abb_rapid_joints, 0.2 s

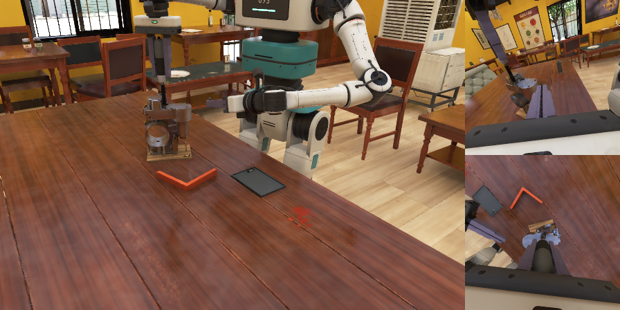R joints 98 19 -88 73 -84 95 25, 538 -89 289, 1 1 -100, 50 -87 0, 30. L joints 31 42 -47 94 -56 55 -90, 433 22 189, -1 -97 -24, -99 4 -13, 3. Torso joints 409. Base. Camera 1214 818 553, -67 -60 -44, -67 74 1
T_ROB_R: MoveAbsJ [97.7,18.8,-88.3,72.9,-84.5,95.3,24.6], vmax, fine, tool0;
T_ROB_R: g_MoveTo 30.2;
T_ROB_L: MoveAbsJ [30.9,41.8,-47.3,94.0,-56.2,55.0,-89.7], vmax, fine, tool0;
T_ROB_L: g_MoveTo 2.8;
Set_torso [408.6];
Set_base [0.0,0.0,0.0];

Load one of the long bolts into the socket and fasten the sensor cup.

T_ROB_R: MoveAbsJ [97.1,18.8,-88.7,72.9,-84.8,94.8,24.6], vmax, fine, tool0;
T_ROB_R: g_MoveTo 0.0;
T_ROB_L: MoveAbsJ [28.7,40.0,-46.0,93.0,-51.5,54.8,-87.7], vmax, fine, tool0;
T_ROB_L: g_MoveTo 0.0;
Set_base [0.0,-0.1,0.0];
